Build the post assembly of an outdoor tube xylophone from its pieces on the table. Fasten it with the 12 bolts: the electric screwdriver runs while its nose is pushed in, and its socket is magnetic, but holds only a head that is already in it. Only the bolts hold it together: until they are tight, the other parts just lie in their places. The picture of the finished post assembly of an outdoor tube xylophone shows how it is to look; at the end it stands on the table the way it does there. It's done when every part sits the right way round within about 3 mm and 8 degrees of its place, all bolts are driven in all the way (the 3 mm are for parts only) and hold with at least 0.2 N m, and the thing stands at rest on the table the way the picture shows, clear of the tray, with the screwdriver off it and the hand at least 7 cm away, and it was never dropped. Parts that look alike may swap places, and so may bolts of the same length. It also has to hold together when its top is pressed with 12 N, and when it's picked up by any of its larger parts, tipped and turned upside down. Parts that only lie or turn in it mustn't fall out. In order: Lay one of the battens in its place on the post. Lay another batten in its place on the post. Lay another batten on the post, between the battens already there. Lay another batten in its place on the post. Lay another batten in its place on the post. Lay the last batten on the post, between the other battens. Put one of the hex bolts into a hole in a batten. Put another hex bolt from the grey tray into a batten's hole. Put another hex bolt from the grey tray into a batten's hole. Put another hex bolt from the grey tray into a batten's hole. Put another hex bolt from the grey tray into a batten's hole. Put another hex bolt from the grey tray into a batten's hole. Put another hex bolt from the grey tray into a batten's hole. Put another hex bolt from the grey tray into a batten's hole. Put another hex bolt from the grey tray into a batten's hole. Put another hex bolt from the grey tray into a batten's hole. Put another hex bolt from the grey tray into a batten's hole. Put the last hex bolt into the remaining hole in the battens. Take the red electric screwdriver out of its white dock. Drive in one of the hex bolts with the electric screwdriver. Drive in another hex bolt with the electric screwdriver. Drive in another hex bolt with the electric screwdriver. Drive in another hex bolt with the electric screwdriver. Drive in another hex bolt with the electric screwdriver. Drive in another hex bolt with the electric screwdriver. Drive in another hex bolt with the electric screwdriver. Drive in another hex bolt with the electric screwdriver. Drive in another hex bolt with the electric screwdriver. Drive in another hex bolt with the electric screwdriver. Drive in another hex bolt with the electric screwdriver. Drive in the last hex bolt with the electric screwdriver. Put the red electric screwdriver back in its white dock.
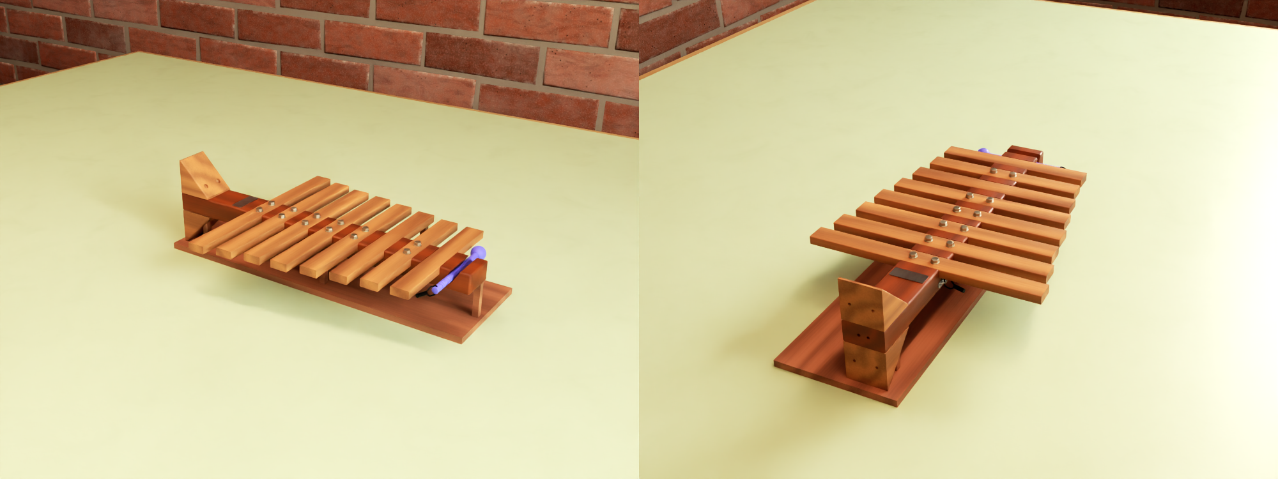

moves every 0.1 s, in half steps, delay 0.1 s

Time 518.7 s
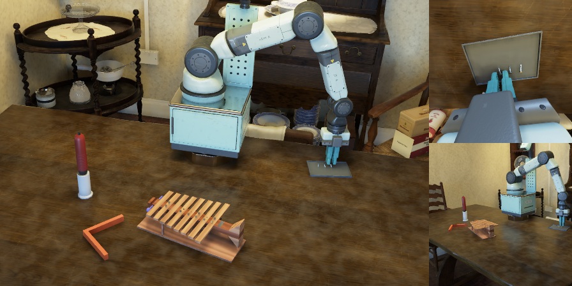C531 R621765662501600495400500496011e584633664

R500508500
R500506500
R500506500
R500504500
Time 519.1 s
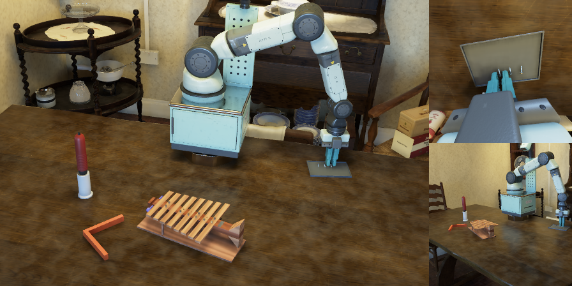C531 R621766662501600495400500496011e584635664

R500504500
R499504498
R500500500
hold
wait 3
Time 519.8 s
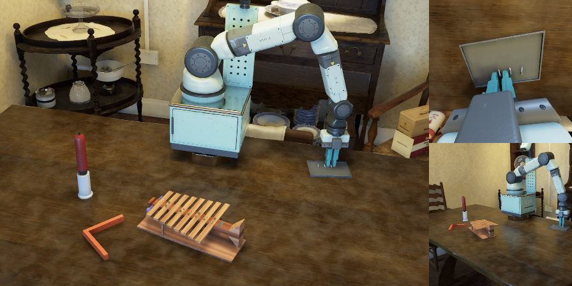C531 R621767662501600495400500496011e584635664

hold
hold
hold
R500500500500500500489
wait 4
